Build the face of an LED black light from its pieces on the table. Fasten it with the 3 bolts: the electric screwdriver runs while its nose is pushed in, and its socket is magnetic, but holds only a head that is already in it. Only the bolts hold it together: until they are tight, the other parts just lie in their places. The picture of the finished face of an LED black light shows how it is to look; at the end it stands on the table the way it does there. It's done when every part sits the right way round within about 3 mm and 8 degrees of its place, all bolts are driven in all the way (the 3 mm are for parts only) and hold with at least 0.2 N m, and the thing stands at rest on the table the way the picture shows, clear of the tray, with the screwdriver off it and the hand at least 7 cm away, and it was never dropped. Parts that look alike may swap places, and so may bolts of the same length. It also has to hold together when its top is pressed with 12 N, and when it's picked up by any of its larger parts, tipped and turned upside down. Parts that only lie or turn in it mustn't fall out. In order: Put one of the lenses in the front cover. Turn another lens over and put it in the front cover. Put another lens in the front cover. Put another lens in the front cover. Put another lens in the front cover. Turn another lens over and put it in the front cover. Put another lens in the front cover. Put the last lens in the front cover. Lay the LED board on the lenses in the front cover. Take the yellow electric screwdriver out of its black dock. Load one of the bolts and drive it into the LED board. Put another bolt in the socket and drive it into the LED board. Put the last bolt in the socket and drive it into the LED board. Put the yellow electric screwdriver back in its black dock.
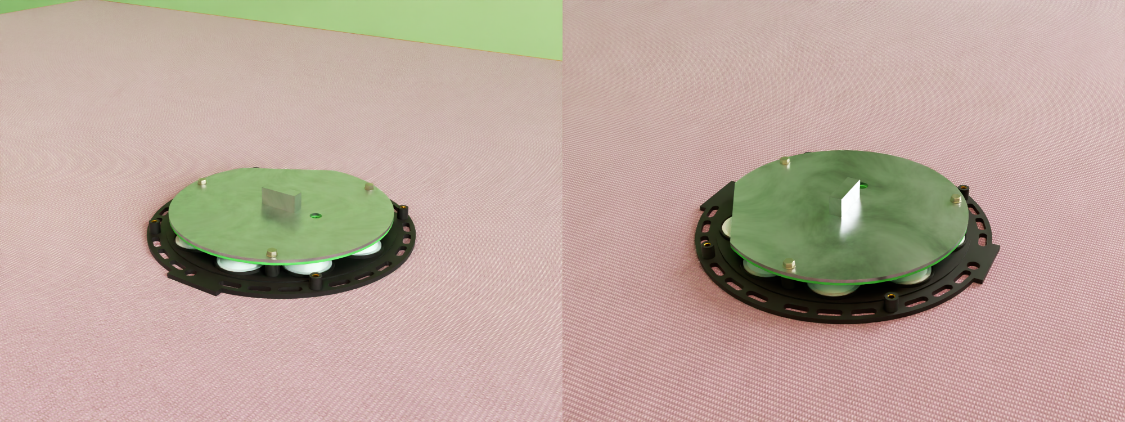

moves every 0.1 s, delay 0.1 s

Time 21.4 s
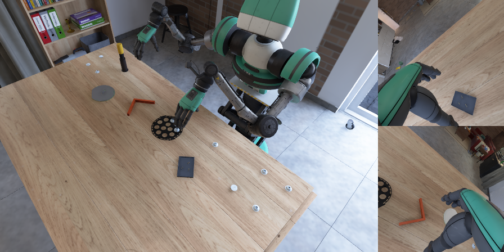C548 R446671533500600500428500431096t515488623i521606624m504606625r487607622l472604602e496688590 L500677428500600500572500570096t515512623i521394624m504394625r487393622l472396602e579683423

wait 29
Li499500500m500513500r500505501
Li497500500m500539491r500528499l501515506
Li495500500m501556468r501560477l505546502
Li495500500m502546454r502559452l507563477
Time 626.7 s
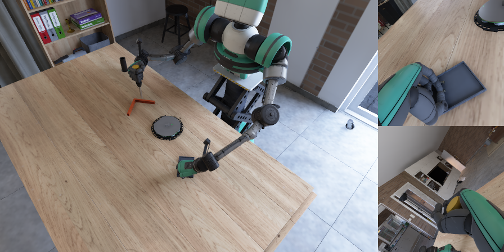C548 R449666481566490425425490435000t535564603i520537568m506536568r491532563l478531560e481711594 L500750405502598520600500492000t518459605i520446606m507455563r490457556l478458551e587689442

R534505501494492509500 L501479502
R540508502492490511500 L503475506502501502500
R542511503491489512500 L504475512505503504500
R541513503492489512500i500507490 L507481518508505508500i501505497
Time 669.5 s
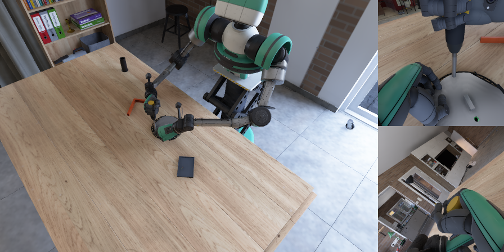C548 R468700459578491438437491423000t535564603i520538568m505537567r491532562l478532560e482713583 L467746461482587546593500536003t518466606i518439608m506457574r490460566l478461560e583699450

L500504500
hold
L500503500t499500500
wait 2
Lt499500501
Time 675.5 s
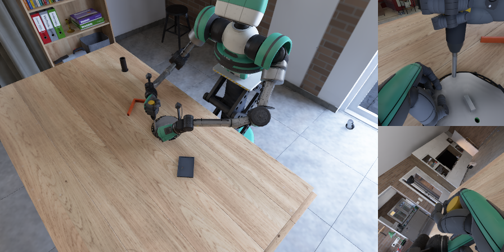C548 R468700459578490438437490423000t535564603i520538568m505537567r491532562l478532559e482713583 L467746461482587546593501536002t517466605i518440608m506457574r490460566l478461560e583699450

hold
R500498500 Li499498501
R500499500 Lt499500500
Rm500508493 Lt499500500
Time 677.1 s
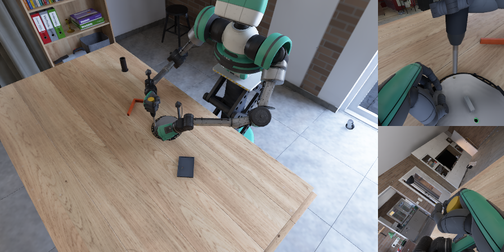C548 R468694459578491438437491423000t535564603i520538568m505537567r491532562l478532559e480711584 L467743461482587547593500536002t517466606i518440607m507457569r490460562l479461556e583699450

R501487499 L506480492500494498500m500499503r500499503l500500502
R501483498 L508490489499487497500i500499500m500500502r500500502
R501481495501499497500m500508492 L510497485499483497500m500500502l500500502e512498494
R500481492502498493500 L512498484499483497500
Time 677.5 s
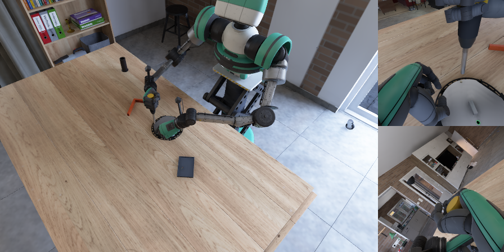C548 R469688458578490438437491423000t535564603i520538568m505537567r491532562l478532559e477709585 L470736456479588543588498548006t517468607i518437608m506456573r490460566l479461558e586696447

R496486489502498489500 L513499483498483496500l500500501
R491492487503498486500 L513500482498482496500
R491497485503497484500i500506489 L512500482499482496500
R492500483503497484500 L513500481499482497500
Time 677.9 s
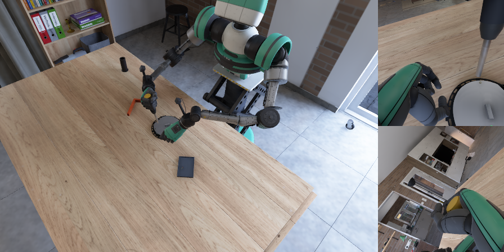C548 R466683453577478440440505420000t535564603i520538568m506536567r491532562l478532559e474706580 L475736448473590535572495569007t517469607i518437608m506456574r490460566l479461559e591697446

R496503481504497484500 L513501481498482496500
R497504481504497484500e500496481 L513500482498482496500
R496505481503497484500 L512498482498483496500
R495507482503497484500 L513498482498483496500
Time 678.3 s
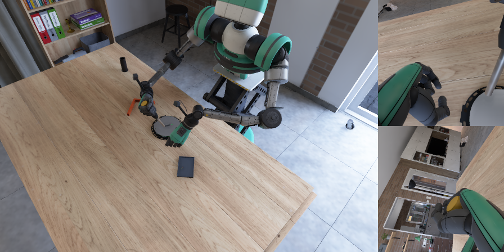C548 R464684445573462443448523418000t535564603i520538568m506536567r491532562l478532559e474705572 L481736439469592525550493586007t517469607i518437608m506456574r490460566l479461559e594698446

R494509483504497484500 L513500483499482496500
R493509484504498484500 L513500483499482496500
R494510484503498484500 L512500483498482496500
R495512483503497484500 L512499482498482496500e495498499
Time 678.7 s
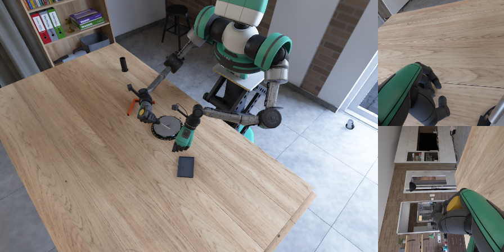C548 R461688436562446444461541417000t535564603i520538568m506536567r491532562l478532559e477705561 L487736430469594514522493597007t517469607i518437608m506456574r490460566l479461559e593698447

R497511484503497486500m499508493l501510490 L513499482498483496500
R499510486503498488500 L513500481498483496500
R500508489503499491500 L512500482499482496500
R501506493502499494500 L512500484499482496500
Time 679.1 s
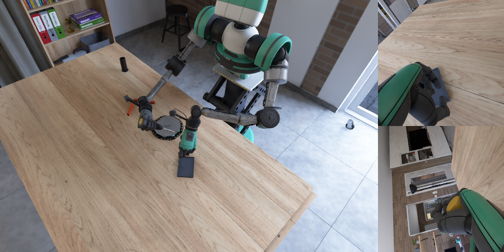C548 R460692430554437444472550418000t535564603i520538568m505537567r491532562l478532560e480704553 L493736422472596504495494600007t517469607i518437608m506456574r490460566l479461559e591698447

R501503497501499497500 L512500484498482496500
Rm500508493 L511501483498482496500
L509502485498483496500
L508504488498484496500
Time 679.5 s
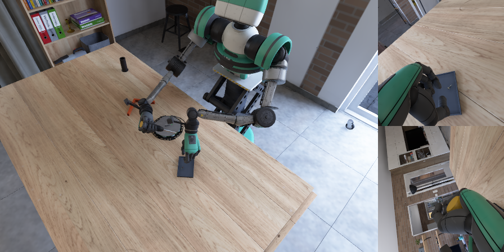C548 R460693429552436444475551418000t535564603i520538568m505537567r491533563l478532560e480703552 L498737414478597495468498595007t517469607i518437608m506456574r490460566l479461559e586698448

L506509490499489498500
L505514491500494499500
Rr499511491 L505516494500497499500e500501500
L503514497
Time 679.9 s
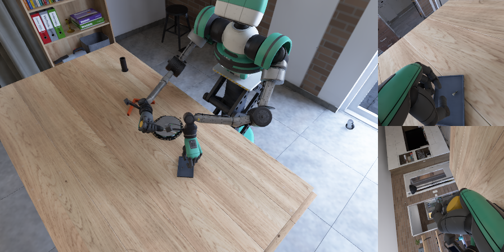C548 R460693429552436444474551418000t535564603i520538568m505537567r491533563l478532560e480703552 L500743411481598492457499590007t517469607i518437608m506456574r490460566l479461559e583698449

L501508499
L500503501
hold
hold
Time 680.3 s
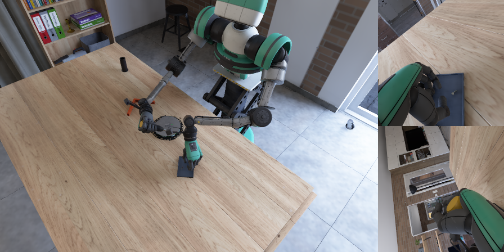C548 R460693429553436444474551418000t535564603i520538568m505536567r491533563l478532560e480703552 L501745410481598492457499590007t517469607i518437608m506456574r490460566l479461559e584699449

hold
hold
hold
Rr498511490l501510489
hold
hold
hold
hold
hold
hold
hold
hold
hold
Rr499511490
hold
hold
hold
Rl502510489
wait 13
Ri501507490
hold
Rl501511490
hold
hold
hold
hold
hold
hold
hold
Rr498511490
hold
hold
hold
hold
hold
hold
hold
hold
hold
Ri500507490
hold
hold
hold
hold
hold
Rr499511490
hold
